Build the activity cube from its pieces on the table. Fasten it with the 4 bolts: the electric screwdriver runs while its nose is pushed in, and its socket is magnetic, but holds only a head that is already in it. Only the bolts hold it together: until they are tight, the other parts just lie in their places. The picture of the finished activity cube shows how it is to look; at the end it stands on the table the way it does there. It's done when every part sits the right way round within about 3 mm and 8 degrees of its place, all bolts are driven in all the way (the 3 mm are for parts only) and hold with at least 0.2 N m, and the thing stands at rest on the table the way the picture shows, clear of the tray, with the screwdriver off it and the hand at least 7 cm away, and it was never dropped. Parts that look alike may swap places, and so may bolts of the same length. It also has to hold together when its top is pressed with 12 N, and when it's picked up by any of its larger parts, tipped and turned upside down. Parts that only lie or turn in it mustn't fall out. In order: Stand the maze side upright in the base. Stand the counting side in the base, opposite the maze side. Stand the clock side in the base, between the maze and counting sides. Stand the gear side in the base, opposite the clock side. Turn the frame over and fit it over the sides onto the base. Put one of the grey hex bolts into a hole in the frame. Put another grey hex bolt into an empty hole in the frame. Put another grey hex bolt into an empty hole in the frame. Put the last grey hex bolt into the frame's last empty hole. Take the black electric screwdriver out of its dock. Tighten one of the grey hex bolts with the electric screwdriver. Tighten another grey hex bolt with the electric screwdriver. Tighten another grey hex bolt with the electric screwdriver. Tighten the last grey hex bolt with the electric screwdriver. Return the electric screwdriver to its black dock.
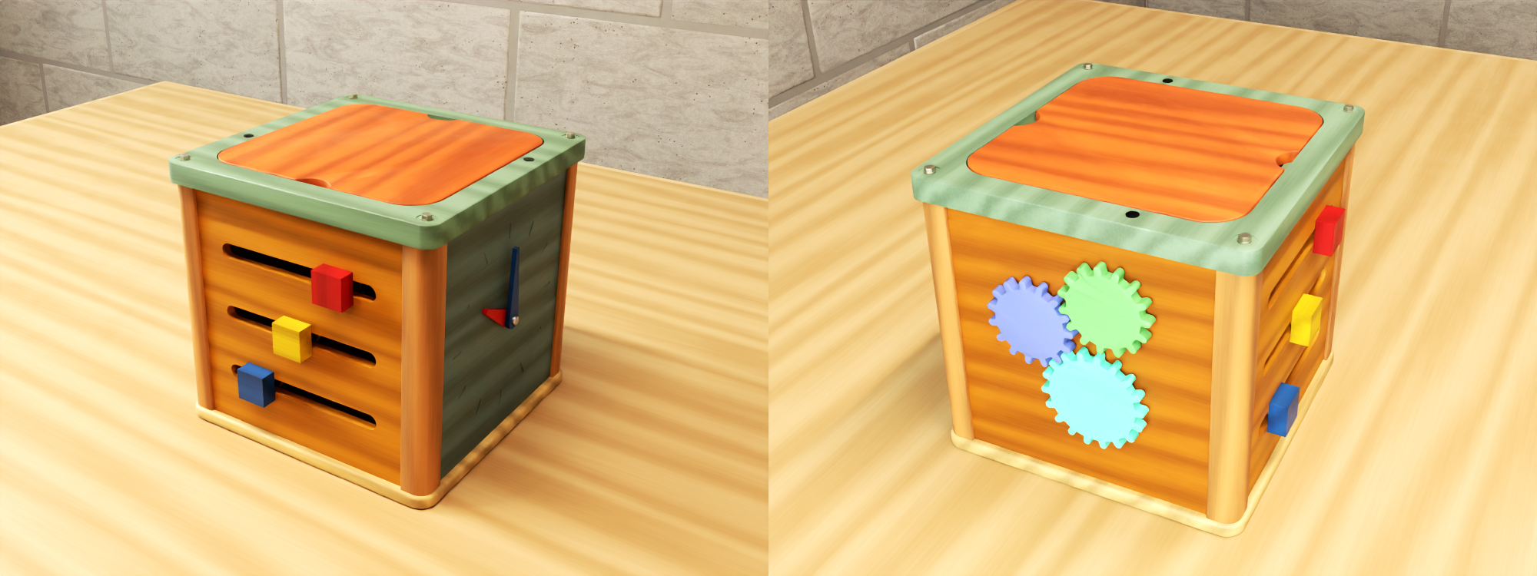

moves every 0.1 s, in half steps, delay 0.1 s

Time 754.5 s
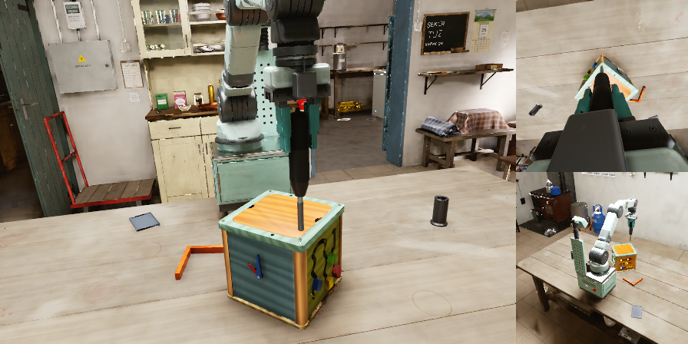C519 R514540393501600502403501477035e495473471

hold
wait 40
R499502503498500501500
R499508503
R499510503499500503500
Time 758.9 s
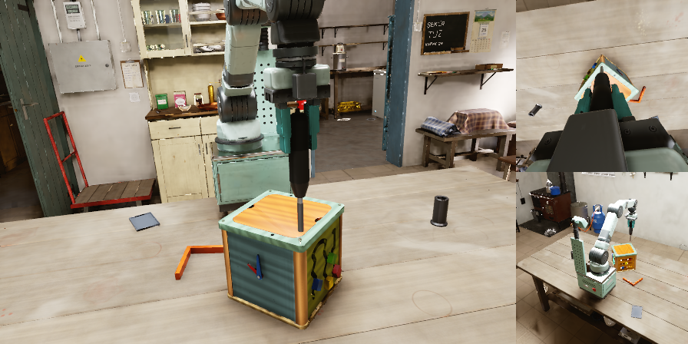C519 R514541393501600501403501477035e495473472

R498510501
R500510500
R500512500
R500512500
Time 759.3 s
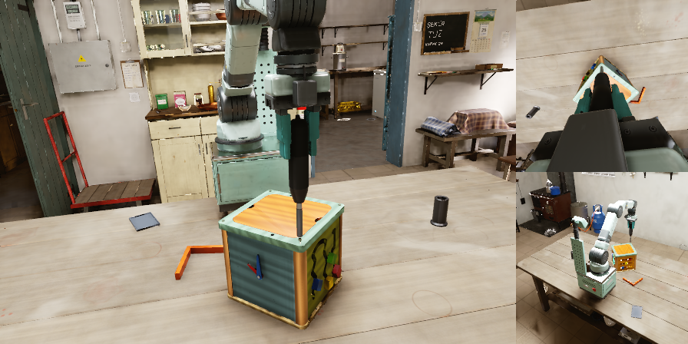C519 R514544393500600501403500477035e495473472

R500510500
R500512500
R500512500
R500514500
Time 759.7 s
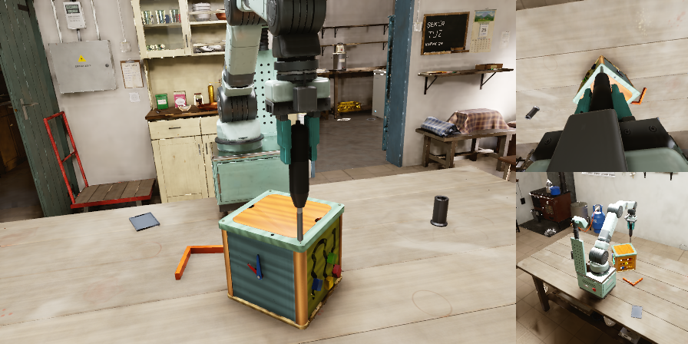C519 R514546393500600501403500477035e495473471

hold
hold
hold
hold
